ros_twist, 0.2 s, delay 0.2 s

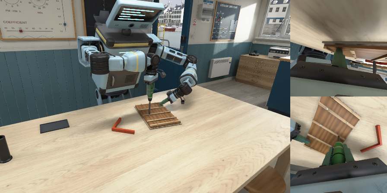R 406 1 931, 0 0 -100, 50 -87 0, 30. L 325 168 790, -54 -55 -63, 71 -70 0, 0. Base. Camera 1241 -632 1321, -76 54 -37, 57 82 3

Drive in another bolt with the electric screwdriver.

right_twist: {linear: {x: 0.002, y: 0.000, z: -0.001}, angular: {x: 0.00, y: 0.00, z: 0.00}}
right_gripper: {position: 0.000}
left_twist: {linear: {x: 0.000, y: 0.000, z: 0.000}, angular: {x: 0.00, y: 0.00, z: 0.00}}
left_gripper: {position: 0.000}
cmd_vel: {linear: {x: 0.000, y: 0.000}, angular: {z: 0.00}}
